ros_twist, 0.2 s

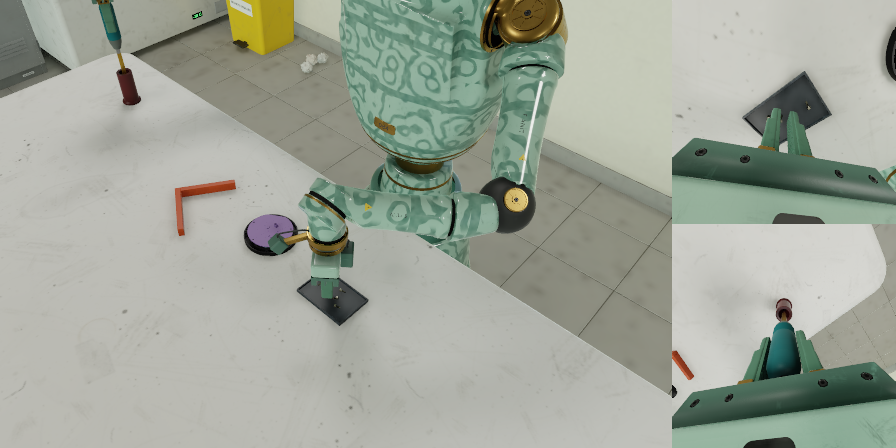R 400 -671 978, 0 0 -100, -47 -88 0, 33. L 513 176 794, 0 -1 -100, -77 -64 1, 11. Camera 989 649 1630, -51 -49 -71, -69 72 0

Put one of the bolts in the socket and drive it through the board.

right_twist: {linear: {x: 0.010, y: 0.057, z: 0.160}, angular: {x: -0.01, y: 0.00, z: 0.06}}
right_gripper: {position: 0.023}
left_twist: {linear: {x: -0.013, y: 0.013, z: -0.009}, angular: {x: 0.00, y: -0.01, z: -0.11}}
left_gripper: {position: 0.011}
